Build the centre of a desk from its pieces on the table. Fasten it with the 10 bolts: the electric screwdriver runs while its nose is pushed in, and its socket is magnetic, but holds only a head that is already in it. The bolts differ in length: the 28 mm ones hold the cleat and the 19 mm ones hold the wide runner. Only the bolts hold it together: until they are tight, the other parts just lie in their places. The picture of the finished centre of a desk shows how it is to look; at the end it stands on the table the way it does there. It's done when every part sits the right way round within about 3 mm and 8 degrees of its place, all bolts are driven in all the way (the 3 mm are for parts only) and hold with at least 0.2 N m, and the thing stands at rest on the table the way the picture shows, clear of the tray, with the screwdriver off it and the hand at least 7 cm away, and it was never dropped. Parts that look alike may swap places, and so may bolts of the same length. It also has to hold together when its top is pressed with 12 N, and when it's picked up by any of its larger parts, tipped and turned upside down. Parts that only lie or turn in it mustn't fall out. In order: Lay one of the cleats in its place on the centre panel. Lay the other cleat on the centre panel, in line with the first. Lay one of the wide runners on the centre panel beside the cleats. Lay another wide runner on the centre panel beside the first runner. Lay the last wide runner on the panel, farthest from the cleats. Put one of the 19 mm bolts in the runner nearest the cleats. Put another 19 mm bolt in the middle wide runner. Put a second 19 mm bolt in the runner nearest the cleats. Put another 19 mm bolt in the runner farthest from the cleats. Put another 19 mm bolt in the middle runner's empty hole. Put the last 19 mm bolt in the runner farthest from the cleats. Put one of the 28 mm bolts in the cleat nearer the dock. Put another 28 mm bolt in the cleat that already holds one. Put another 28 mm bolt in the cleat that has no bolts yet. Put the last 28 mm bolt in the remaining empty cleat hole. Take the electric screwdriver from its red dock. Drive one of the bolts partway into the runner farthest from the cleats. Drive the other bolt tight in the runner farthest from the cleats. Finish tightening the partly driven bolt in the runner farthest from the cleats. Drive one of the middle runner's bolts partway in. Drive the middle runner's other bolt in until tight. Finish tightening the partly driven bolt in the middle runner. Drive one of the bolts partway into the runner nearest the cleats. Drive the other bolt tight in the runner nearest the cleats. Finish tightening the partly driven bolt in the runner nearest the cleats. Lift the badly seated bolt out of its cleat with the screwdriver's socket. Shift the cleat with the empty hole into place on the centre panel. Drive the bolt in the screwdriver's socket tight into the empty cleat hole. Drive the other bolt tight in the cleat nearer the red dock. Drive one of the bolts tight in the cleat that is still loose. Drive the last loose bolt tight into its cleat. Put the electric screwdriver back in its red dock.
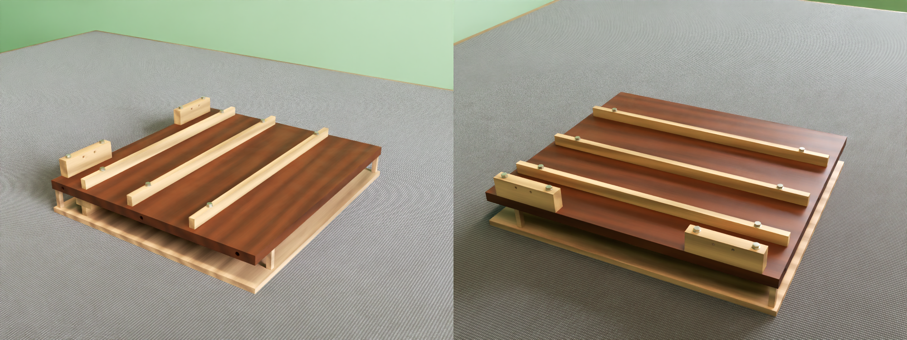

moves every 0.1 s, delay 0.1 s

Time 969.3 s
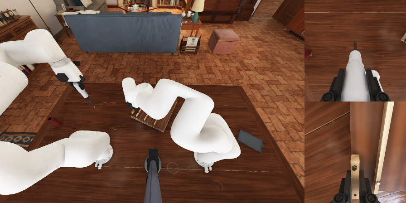C554 R465682365500600500590500456011e528583287 L393618361501600500600499497034e412565257

hold
hold
hold
hold
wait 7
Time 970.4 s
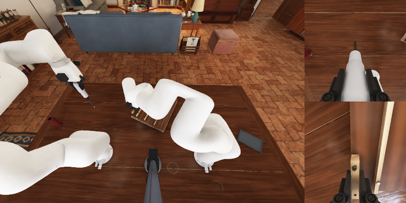C554 R465682365500600500590500456011e528583287 L393618361501600500600499497034e412565257

hold
hold
hold
hold
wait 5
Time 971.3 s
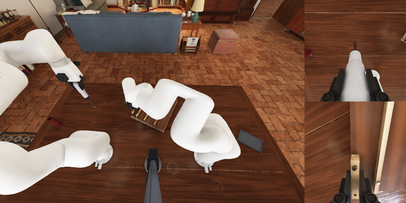C554 R465682365500600500590500456011e528583287 L393618361501600500600499497034e412565257

hold
hold
hold
hold
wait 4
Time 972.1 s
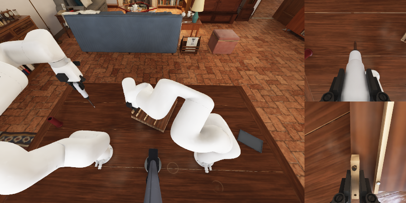C554 R465682365500600500590500456011e528583287 L393618361501600500600499497034e412565257

hold
hold
hold
hold
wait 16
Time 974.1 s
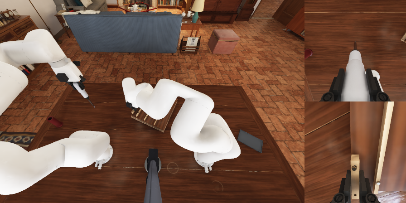C554 R465682365500600500590500456011e528583287 L393618361501600500600499497034e412565257

hold
hold
hold
hold
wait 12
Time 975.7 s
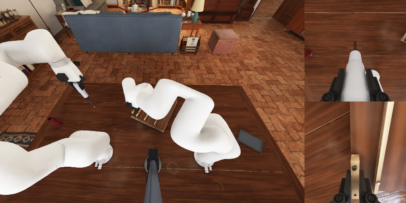C554 R465682365500600500590500456011e528583287 L393618361501600500600499497034e412565257

hold
R500500500501500500500
R500500501
R499500501501500500500
R499500501501501501500
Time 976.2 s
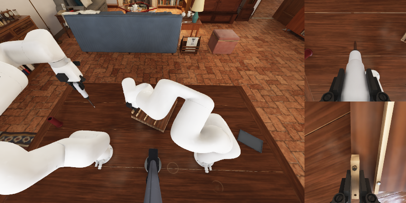C554 R465682365500600501590501456011e528583287 L393618361501600500600499497034e412565257

hold
hold
hold
hold
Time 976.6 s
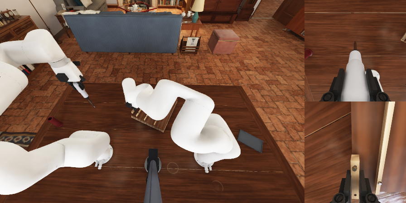C554 R465682365499600502589502455011e528583287 L393618361501600500600499497034e412565257

hold
hold
hold
hold
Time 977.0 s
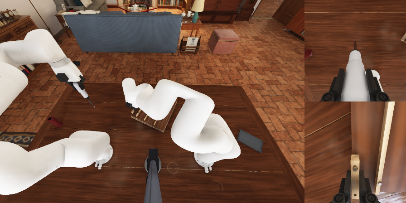C554 R465683365499600502589502455011e528583287 L393618361501600500600499497034e412565257

hold
hold
hold
hold
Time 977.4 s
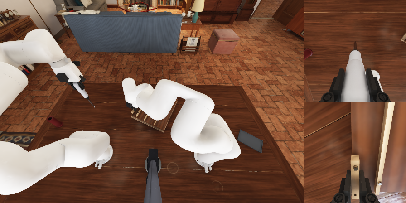C554 R465683365499600502589502455011e528583287 L393618361501600500600499497034e412565257

hold
hold
hold
R500501500
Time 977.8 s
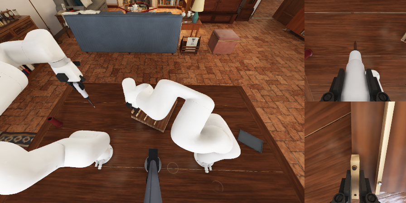C554 R465683365499600502589502455011e528583287 L393618361501600500600499497034e412565257

R500502500
R500503500
R500503500
hold
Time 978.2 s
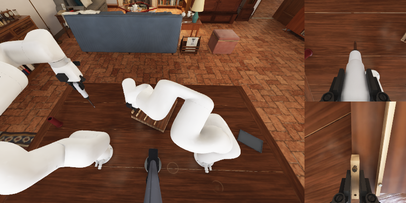C554 R465683365499600502589502455011e528583287 L393618361501600500600499497034e412565257

hold
R500503499
hold
hold
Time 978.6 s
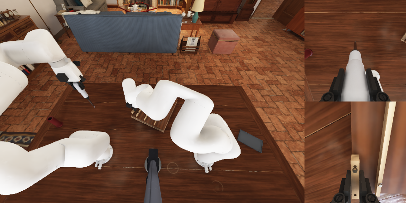C554 R465683365499600502589502455011e528583287 L393618361501600500600499497034e412565257

hold
hold
hold
Re495505495
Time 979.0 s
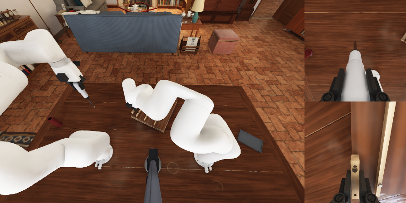C554 R465683365499600502589502455011e528583287 L393618361501600500600499497034e412565257

hold
hold
hold
hold
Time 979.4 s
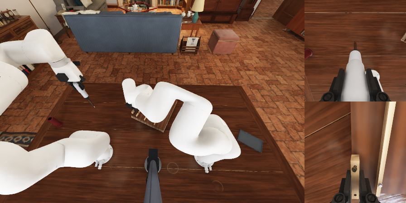C554 R465683365499600502589502455011e527584285 L393618361501600500600499497034e412565257

hold
hold
hold
hold
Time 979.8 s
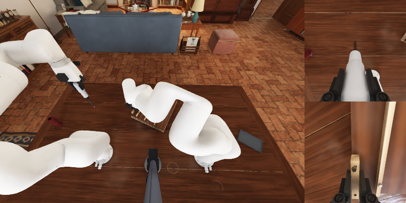C554 R465683365499600503589502455011e527584285 L393618361501600500600499497034e412565257

hold
hold
hold
hold
